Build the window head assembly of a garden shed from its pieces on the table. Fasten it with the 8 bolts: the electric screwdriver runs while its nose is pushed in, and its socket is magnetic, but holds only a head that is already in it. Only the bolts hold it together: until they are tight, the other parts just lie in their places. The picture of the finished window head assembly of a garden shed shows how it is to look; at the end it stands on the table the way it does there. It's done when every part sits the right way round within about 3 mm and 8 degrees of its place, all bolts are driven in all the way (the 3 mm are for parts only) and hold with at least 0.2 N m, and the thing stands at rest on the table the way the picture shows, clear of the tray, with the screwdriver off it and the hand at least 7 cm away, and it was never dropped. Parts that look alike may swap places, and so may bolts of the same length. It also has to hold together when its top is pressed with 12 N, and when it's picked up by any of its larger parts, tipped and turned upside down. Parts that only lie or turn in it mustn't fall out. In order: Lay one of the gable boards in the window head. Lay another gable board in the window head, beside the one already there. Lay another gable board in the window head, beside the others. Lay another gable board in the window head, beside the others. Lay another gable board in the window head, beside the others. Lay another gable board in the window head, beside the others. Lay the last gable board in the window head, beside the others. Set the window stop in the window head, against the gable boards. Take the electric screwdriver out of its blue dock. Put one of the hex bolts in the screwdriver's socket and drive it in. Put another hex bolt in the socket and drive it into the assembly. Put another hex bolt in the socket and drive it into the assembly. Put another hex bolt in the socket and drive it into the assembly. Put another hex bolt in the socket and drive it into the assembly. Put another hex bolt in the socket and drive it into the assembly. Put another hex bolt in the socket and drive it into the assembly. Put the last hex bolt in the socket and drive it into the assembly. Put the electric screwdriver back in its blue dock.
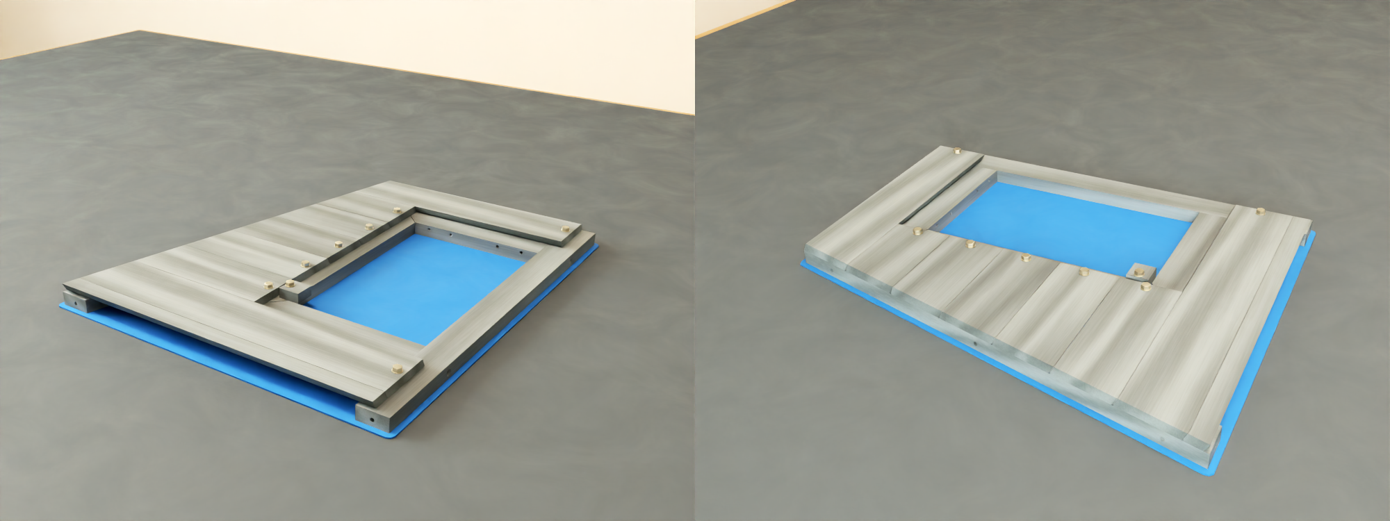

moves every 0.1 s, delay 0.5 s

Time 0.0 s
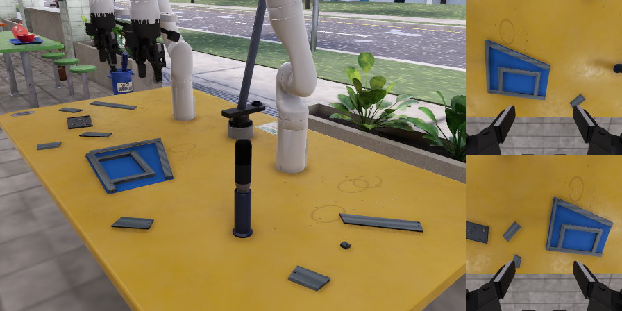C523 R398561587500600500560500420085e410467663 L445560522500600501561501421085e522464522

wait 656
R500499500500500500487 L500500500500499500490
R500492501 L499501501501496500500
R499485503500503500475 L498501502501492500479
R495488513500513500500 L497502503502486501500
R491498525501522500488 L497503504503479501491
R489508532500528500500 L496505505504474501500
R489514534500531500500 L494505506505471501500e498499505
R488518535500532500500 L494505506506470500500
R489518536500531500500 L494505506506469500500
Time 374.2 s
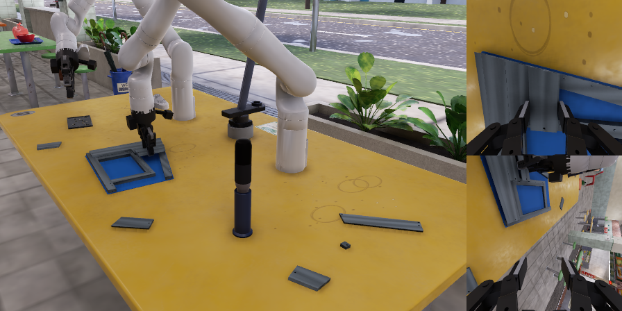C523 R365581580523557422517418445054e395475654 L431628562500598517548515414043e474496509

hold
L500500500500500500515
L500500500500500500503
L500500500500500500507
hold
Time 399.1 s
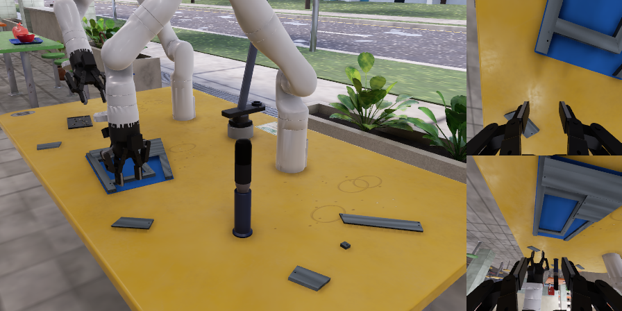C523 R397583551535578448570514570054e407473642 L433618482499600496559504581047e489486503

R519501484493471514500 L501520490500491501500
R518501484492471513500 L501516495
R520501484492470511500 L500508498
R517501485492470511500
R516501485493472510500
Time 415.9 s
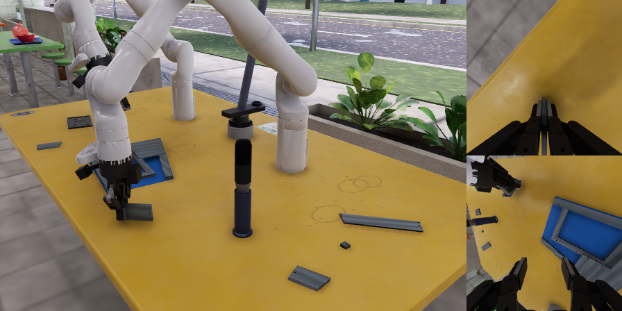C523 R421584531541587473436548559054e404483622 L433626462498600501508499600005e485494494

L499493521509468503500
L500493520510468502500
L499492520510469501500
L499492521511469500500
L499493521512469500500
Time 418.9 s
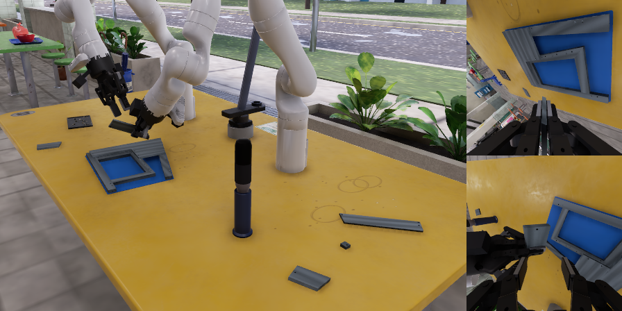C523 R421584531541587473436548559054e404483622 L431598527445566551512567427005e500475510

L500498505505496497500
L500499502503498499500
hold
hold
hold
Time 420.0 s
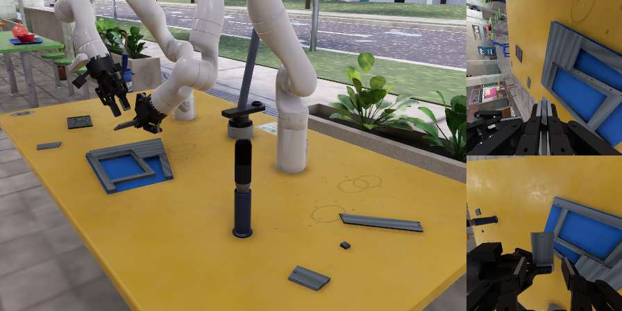C523 R421584531541587473436548559054e404483622 L431595535440557556541582461005e499476509

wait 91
R501503498500499500500
R503507496
R506512494499499501500
R507515493499499501500 L500500500500499500500
R506513494
R503509496500499501500
R502504497
hold
R500502499
R500502499
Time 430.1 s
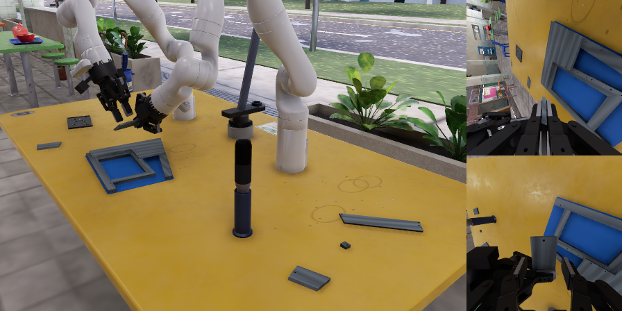C523 R423590528541587473434548558054e403486618 L431595535439557556542582461005e500476509

R501502499
R502502499
hold
hold
R499500500499500500496
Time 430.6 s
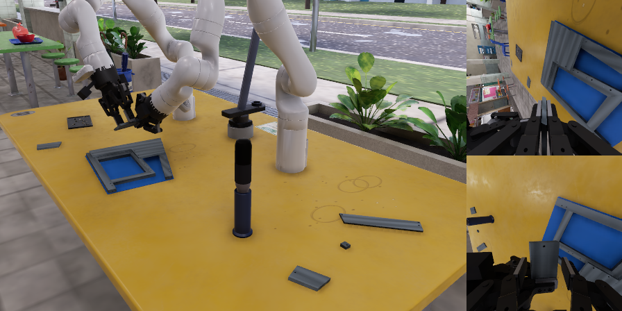C523 R424592527540588474433548557054e404487617 L431595535439557555542582461005e500476509

hold
hold
hold
R500499500500500500496
hold
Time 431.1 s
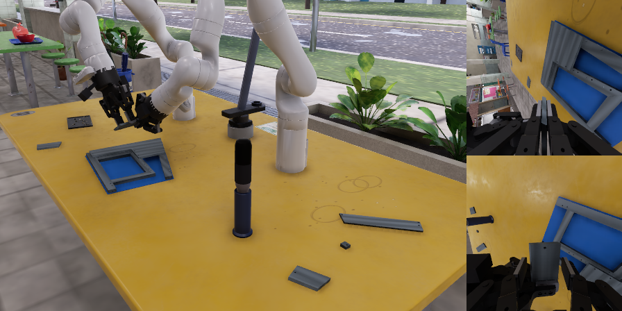C523 R425593526540588473433548557054e404487617 L431595535439557555542582461005e500476509

R500500500500500500491
hold
hold
hold
hold
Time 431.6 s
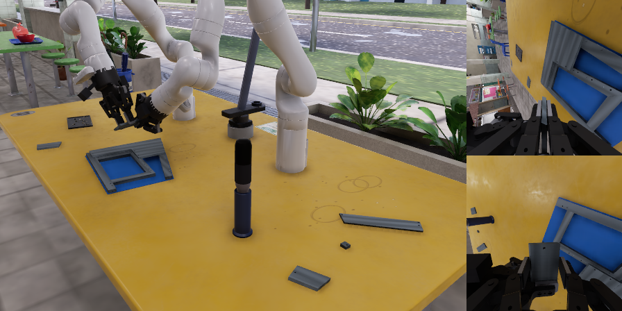C523 R425592526540588473433548557046e403487617 L431595535439557555542582461005e500476509

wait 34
L500500500500501500514
L500500500500501500504
hold
L500500501
hold
R500500500 L500500500
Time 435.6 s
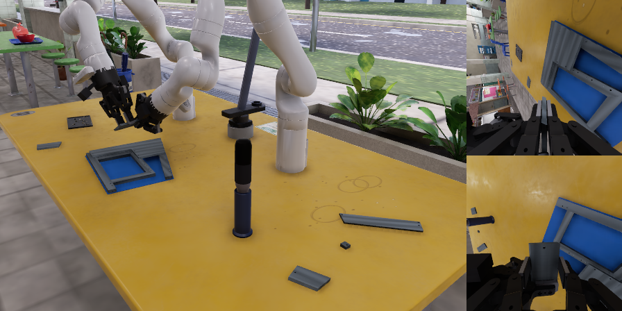C523 R424592526540587473434548557044e403487617 L431595535439557555542582461005e499476509

hold
hold
hold
hold
hold
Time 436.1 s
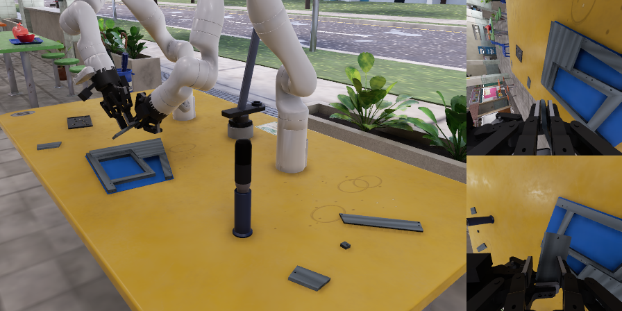C523 R425593526540587473433548557037e403487617 L431595535440557556541582461010e499476509

hold
hold
hold
hold
hold
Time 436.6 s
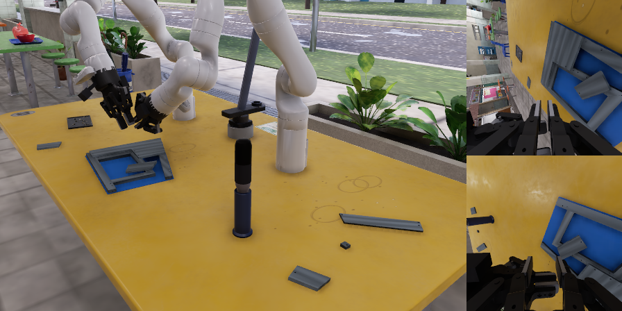C523 R425593527540588473433548557037e403487617 L431595535440557556541582461010e499476509

hold
hold
hold
hold
hold
hold
hold
hold
hold
hold
hold
hold
hold
hold
hold
hold
hold
hold
hold
hold
hold
hold
L500500500500500500490
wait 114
R499497501 L502498498
R497493502500500500506 L505495495500500500518
R493486504 L509491491
R491481506500500500512 L513487488500500500536
R490479506 L514487487
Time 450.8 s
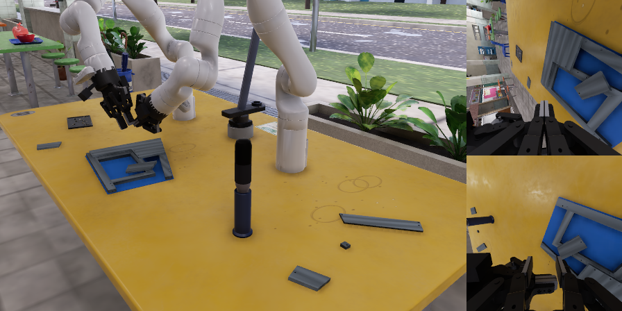C523 R425593527540588473433548557037e403487617 L431595535440557556541582461000e499476509

R492481505500500500505 L513489487500500500535
R494486504 L510492492
R496491503 L506494494
L503497498
R498498500 L501499498
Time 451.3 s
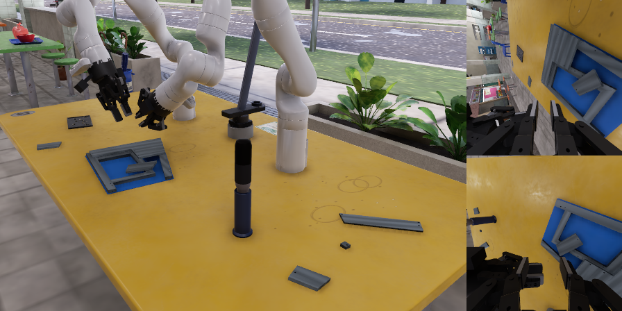C523 R421585529540588473433548557049e404484621 L436590530439557555542582461037e506473510

R500500500
hold
hold
hold
hold
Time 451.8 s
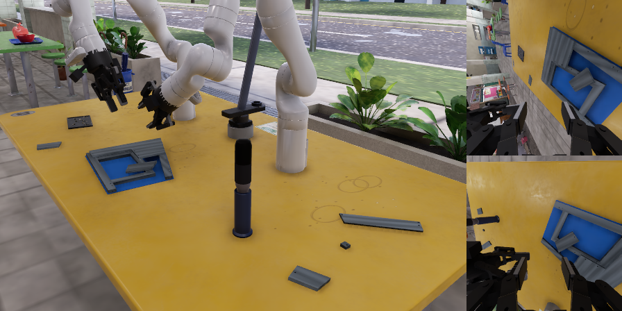C523 R419580530540588473433548557054e404483623 L439587527439557556541582461054e509471510

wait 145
R500501500501500500500 L500499500
R501504500503502500500 L500492500
R502509501506505499500 L502484498
R504517502511509499500 L510478491
R504524502516513500500 L518476483
R506530503520517502500e524514466 L522479479
R507533503522519503500e535516460 L524486479
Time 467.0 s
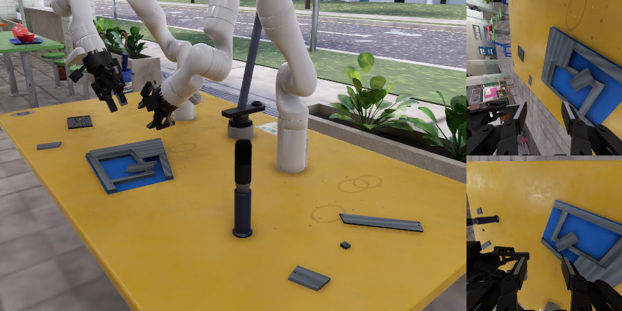C523 R419581530540588474434547559054e404483622 L439586527439557556541582461054e510471510

R508536503522521504500e541521457 L521491481
R507536504523522506500e543527456 L517492484
R507536504522522507500e544533456 L512495489
R508536503521521508500e543540458 L508497492
R506535502517517508500 L504499496
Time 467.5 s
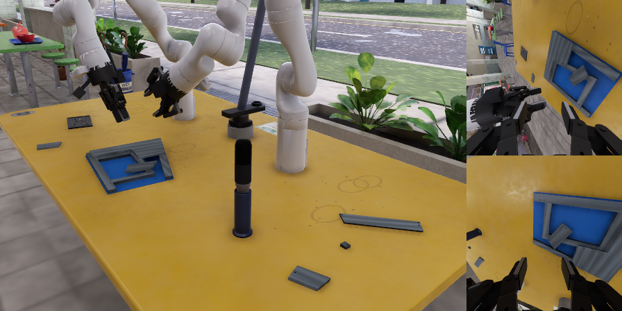C523 R422594532535593491453525585054e413489608 L448576519439557555541582461054e520466514

R504531501512512506500
R501525501507507504500 L500500500
R501519500
R501510500
R500505500500500500500
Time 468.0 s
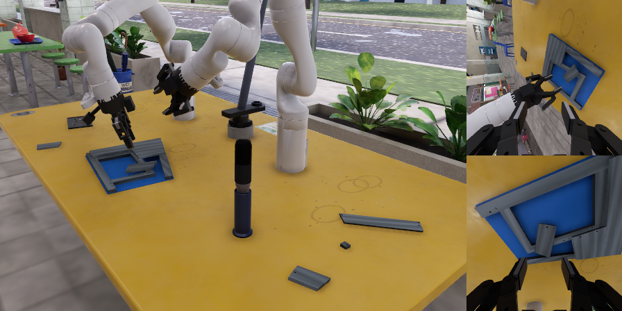C523 R426613533526595516489486598054e434507587 L454573513439557556541582461054e523466513

R500501500
hold
hold
hold
hold
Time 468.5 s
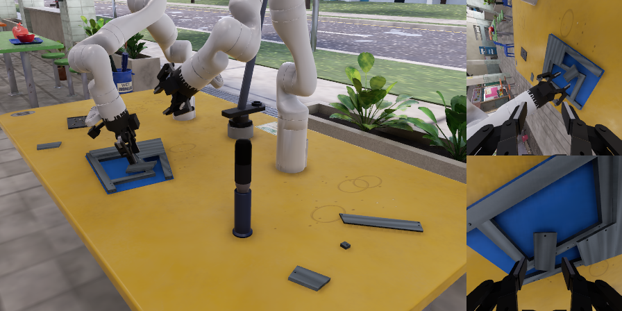C523 R426622533524595521496480598054e435513582 L454573513439557556541582461054e523466513

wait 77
R500502501
R502506502
R503512503
R505517504501500500500
R504516504
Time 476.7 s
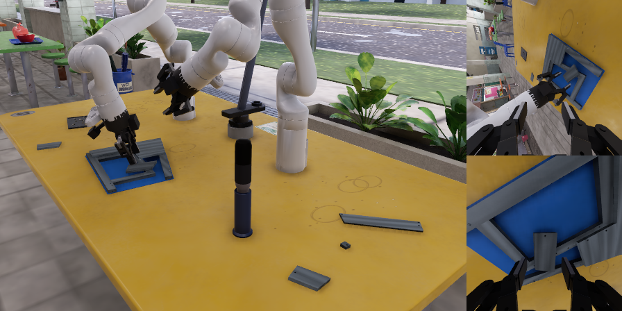C523 R426622533524595521496480598054e435513582 L454573513439557556541582461054e523466513

R504511502
R502506501
R501504501
R500503501
R500502501
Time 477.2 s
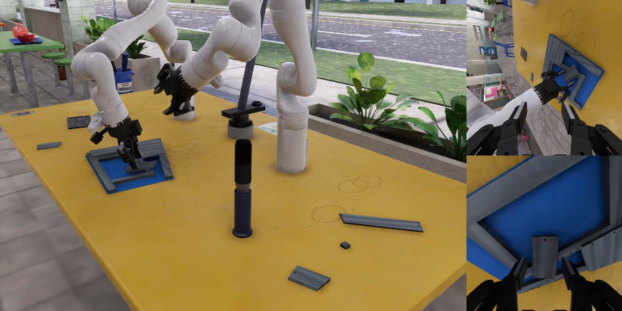C523 R428628535524595522496478598054e435515581 L454573513439557556541582461054e523466513

R500502501
R501502500
R500502500500499501496
hold
R500502500501500500500
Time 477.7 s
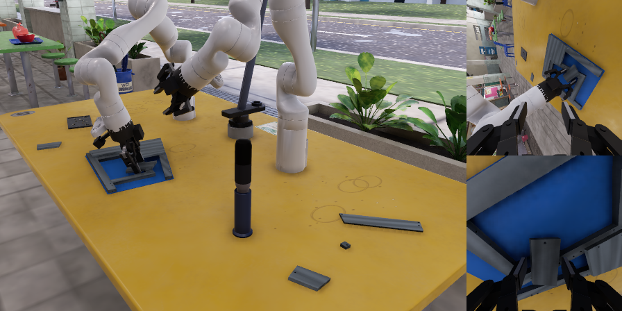C523 R428630535524595522496479598054e436516581 L454573513439557556541582461054e523466513

hold
hold
R500502502500500500496
hold
hold
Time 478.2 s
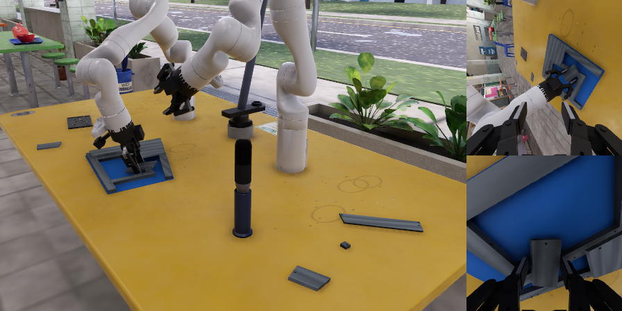C523 R428630535523595522495479598051e436516581 L454573513439557556541582461054e523466513

R500502502
R500502502501500500490
hold
hold
hold
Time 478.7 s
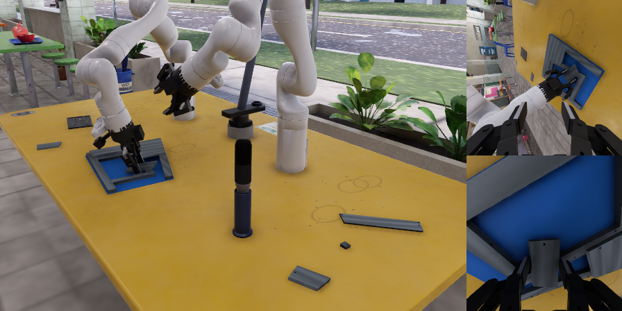C523 R428630535523595521496479598047e436515581 L454573513439557556541582461054e523466513

R500503502501500500493
R500503502501500500504
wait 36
R500503502501500500515
R500503502501500500504
R500503502501500500509
hold
hold
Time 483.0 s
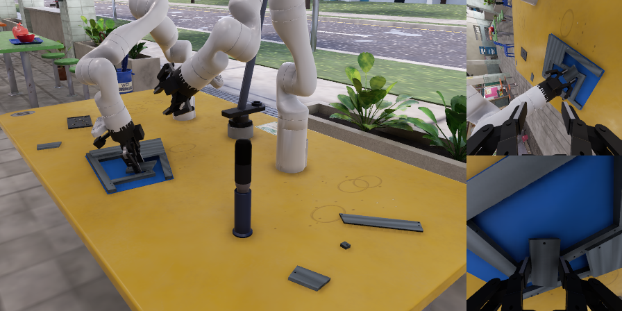C523 R428630535523595521496479598043e436515581 L454573513439557556541582461054e523466513

hold
hold
hold
hold
hold
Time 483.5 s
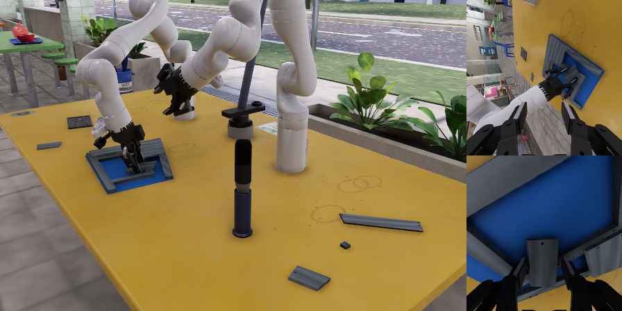C523 R428631535523595522495479598054e436516581 L454573513439557556541582461054e523466513

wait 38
R499501499
R499501498500499500495
hold
hold
hold
R500502500500500500496
hold
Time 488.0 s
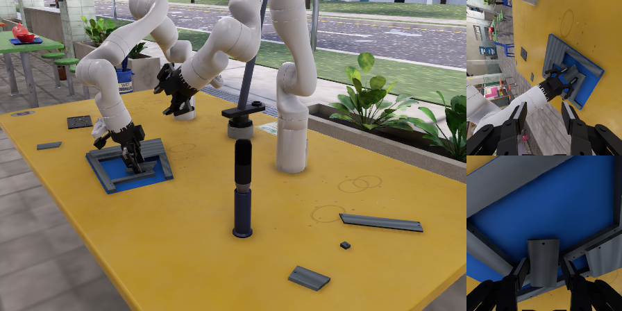C523 R428631535523595522495478598054e436516581 L454573513439557556541582461054e523466513

R500502501500500500491
hold
hold
hold
R500502501501500500493
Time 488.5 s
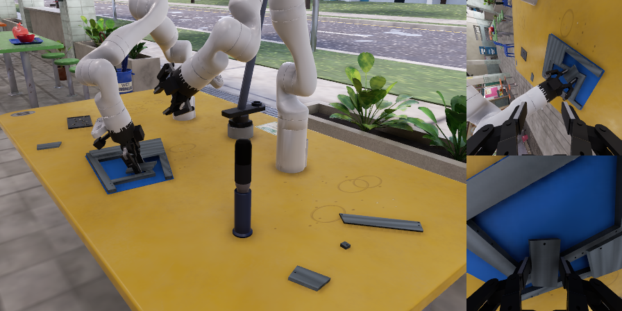C523 R428631535523595522494479598046e436516581 L454573513439557556541582461054e523466513

R500502501501500500504
hold
hold
hold
hold
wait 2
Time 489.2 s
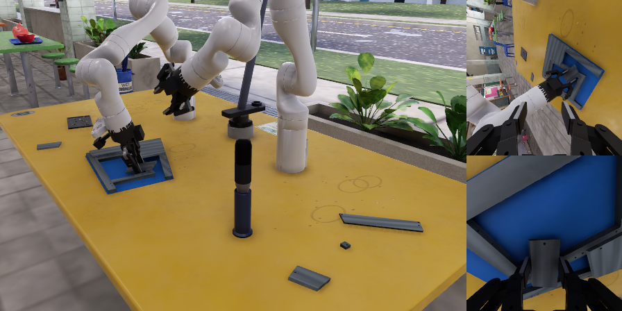C523 R428631535523595521494479598043e436516581 L454573513439557556541582461054e523466513

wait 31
R500501501
R500499501
R500498501
R500497501
R500492500
R499484499
R499480499
R499482500
R500486500
R500490500
R501493500
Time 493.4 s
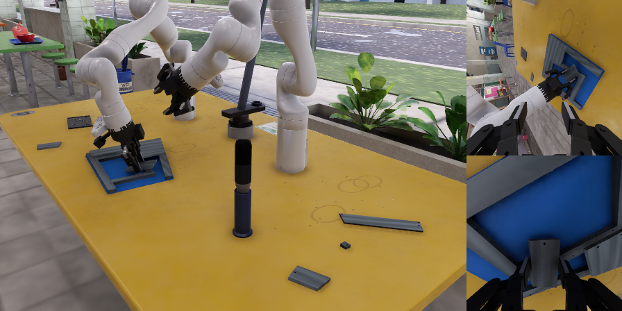C523 R428628535523595522494479598043e436514582 L454573513439557556541582461054e523466513

hold
hold
hold
hold
hold
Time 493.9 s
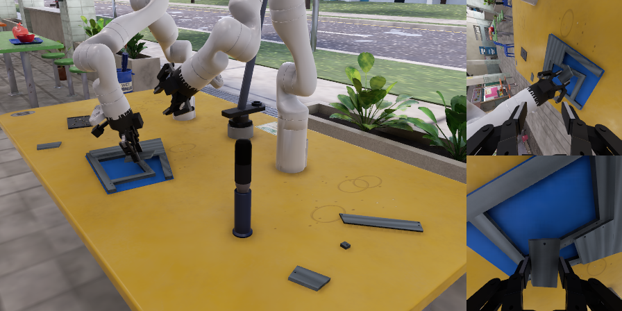C523 R428620535522595522494479598043e437511583 L454573513439557556541582461054e523466513

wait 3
R500500501500499500500
R501500504499497501500
R504501509497493502500
R507501515495487503500
R510502522494482505500
R512501527494478506500
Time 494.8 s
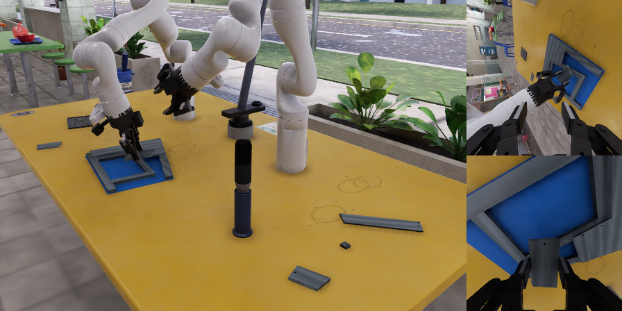C523 R428620535522595522494479598043e437511583 L454573513439557556541582461054e523466513

R513503529494477507500
R510509525495481506500
R507514517497487504500
R503514509499494502500
R501511503500498501500
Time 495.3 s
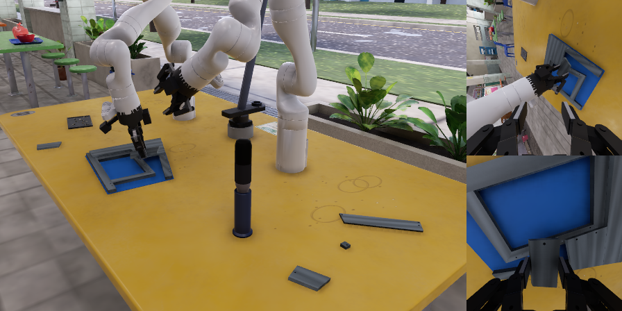C523 R432621544511598518470486594043e445499591 L454573513439557556541582461054e523466513

R500507501
hold
hold
R500499499
hold
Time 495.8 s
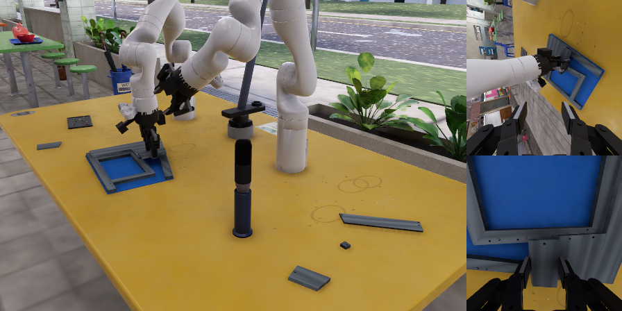C523 R436627552501599515452488587043e451494595 L454573513439557556541582461054e523466513

hold
hold
hold
hold
hold
hold
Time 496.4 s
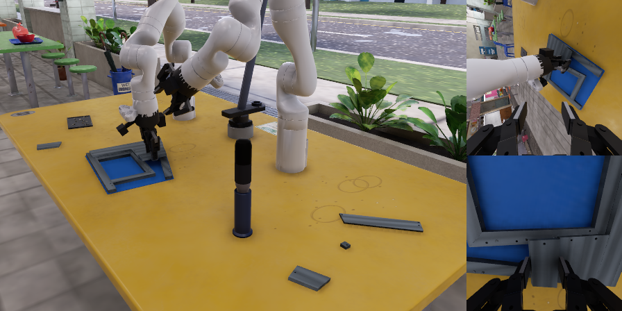C523 R436628552501599515452487587043e451494595 L454573513439557556541582461054e523466513

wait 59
R500500500501500501500
R500501501502500502500
hold
R500501500502500501500
R500501500
R500501500501500501500
R500501500501500501500
R500501500501500501500
R500501501501500501500
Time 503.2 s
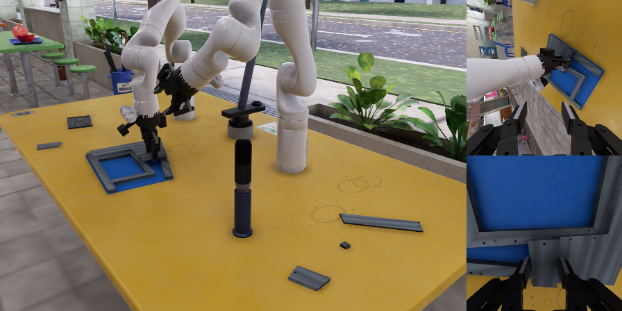C523 R436628552499598517452484586043e453496594 L454573513439557556541582461054e523466513

R500501501501500501500
hold
R500502500501500501500
hold
R501502500501500500500
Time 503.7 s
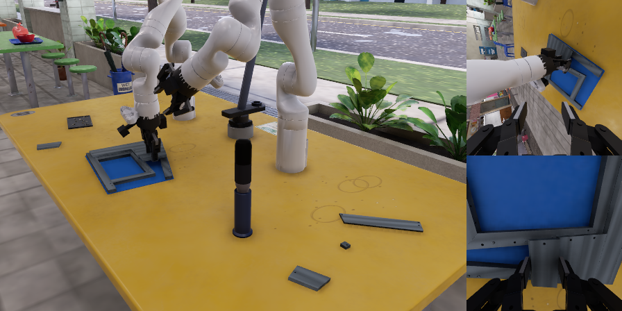C523 R436628553498598519452482586043e454497593 L454573513439557556541582461054e523466513

R500502500
R500503500
hold
R500501500500500500514
R500501500500500500503
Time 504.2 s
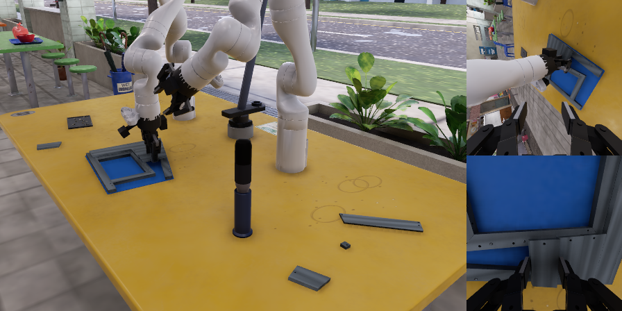C523 R436629553496598521452480586043e455498592 L454573513439557556541582461054e523466513

R500501500500500500508
hold
hold
R500499500499500500500
R500499500498500500500
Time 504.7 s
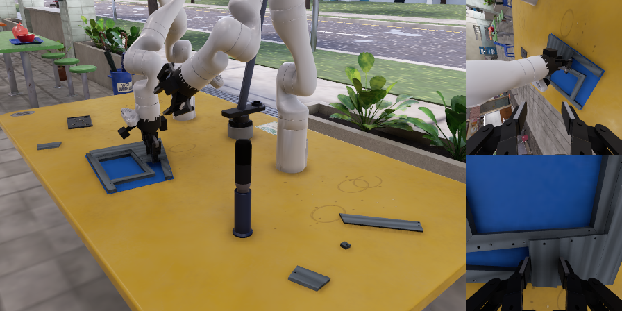C523 R436630553497598521453480586051e455499591 L454573513439557556541582461054e523466513

R500498500497499499500
R500498499496499499500
R498497499494500499500
R499496499492500499500
R498496499490500499500
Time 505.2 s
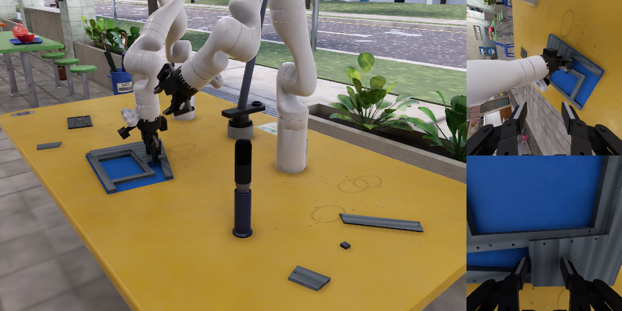C523 R436630553497598521453480586051e455499591 L454573513439557556541582461054e523466513

R500495497489500499500
R501497495492500499500
R505500491
R505504492498500499500
R503507496
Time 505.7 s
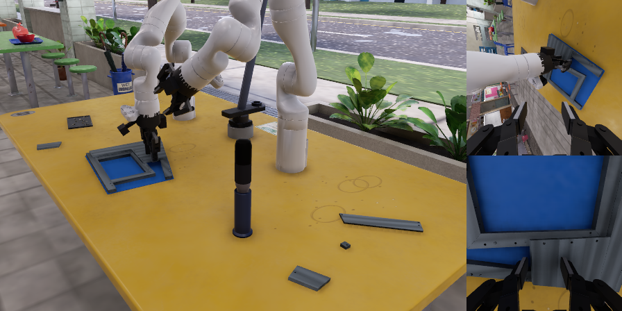C523 R435628552498600508452492587051e453492597 L454573513439557556541582461054e523466513

R499505498500500500500
hold
R499499500
R499495500
R499489500
